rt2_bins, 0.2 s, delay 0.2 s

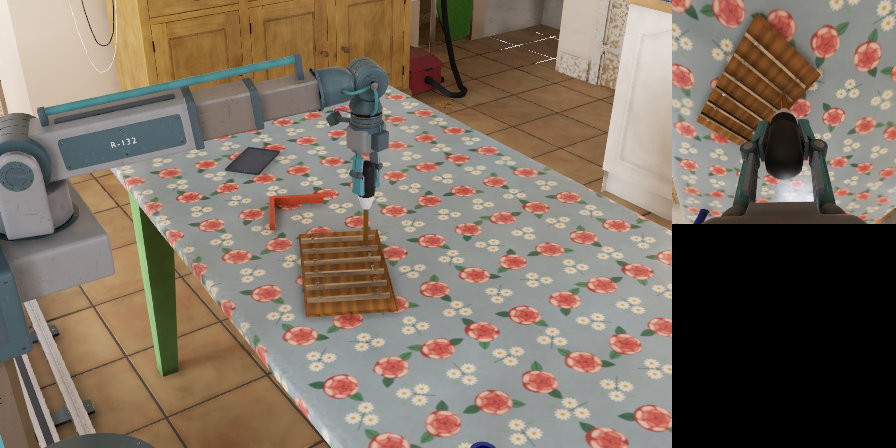R 677 -159 171, 0 0 -100, 96 27 0, 36. Base. Camera -124 -1386 914, 44 75 -50, 86 -52 -2

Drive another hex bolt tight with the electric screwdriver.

0 128 128 128 128 128 128 201 128 128 128
